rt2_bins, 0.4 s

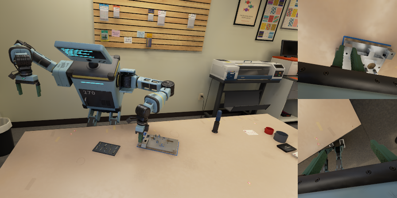R 415 -311 292, 0 0 -100, 0 -100 0, 110. L 448 411 56, -2 -2 -100, -98 19 1, 18. Base. Camera 1389 478 731, -92 -3 -38, -7 100 7

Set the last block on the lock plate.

0 128 128 128 128 128 128 0 128 129 121 128 128 128 232 128 128 128
